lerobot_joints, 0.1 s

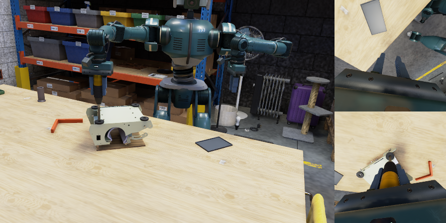R joints 96 31 -102 33 -80 90 1, 624 -387 256, 0 0 -100, 0 -100 0, 35. L joints 86 51 -83 115 -90 95 -22, 410 200 243, -1 0 -100, -100 -8 1, 30. Torso joints 421. Base. Camera 1680 -133 579, -94 2 -35, 0 100 6
{"right_j1.pos": 96.0, "right_j2.pos": 31.3, "right_j3.pos": -101.7, "right_j4.pos": 33.1, "right_j5.pos": -80.2, "right_j6.pos": 89.7, "right_j7.pos": 1.4, "right_grip.pos": 32, "left_j1.pos": 86.3, "left_j2.pos": 50.9, "left_j3.pos": -82.8, "left_j4.pos": 114.7, "left_j5.pos": -90.3, "left_j6.pos": 95.1, "left_j7.pos": -21.6, "left_grip.pos": 27, "t1.pos": 421.4, "forward.pos": 0.0, "left.pos": 0.0, "turn_left.pos": 0.0}

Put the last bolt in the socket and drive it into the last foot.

{"right_j1.pos": 95.8, "right_j2.pos": 31.9, "right_j3.pos": -101.7, "right_j4.pos": 34.4, "right_j5.pos": -80.2, "right_j6.pos": 89.2, "right_j7.pos": 2.1, "right_grip.pos": 0, "left_j1.pos": 86.3, "left_j2.pos": 50.8, "left_j3.pos": -82.8, "left_j4.pos": 114.6, "left_j5.pos": -90.3, "left_j6.pos": 95.1, "left_j7.pos": -21.6, "left_grip.pos": 27, "t1.pos": 421.3, "forward.pos": 0.0, "left.pos": 0.0, "turn_left.pos": 0.0}
